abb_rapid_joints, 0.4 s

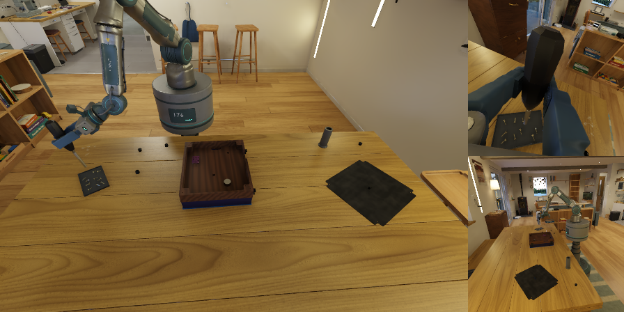R joints 23 42 117 -122 53 -13, 538 -399 963, 29 -86 -42, -96 -28 -9, 31. Torso joints 208. Base. Camera 1226 201 1467, -74 7 -67, 7 100 2
MoveAbsJ [23.1,42.3,117.3,-122.0,52.7,-13.1], vmax, fine, tool0;
g_MoveTo 31.1;
Set_torso [207.8];
Set_base [0.0,0.0,0.0];

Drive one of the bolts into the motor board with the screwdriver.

MoveAbsJ [17.2,50.7,116.1,-114.1,71.2,-1.8], vmax, fine, tool0;
g_MoveTo 0.0;
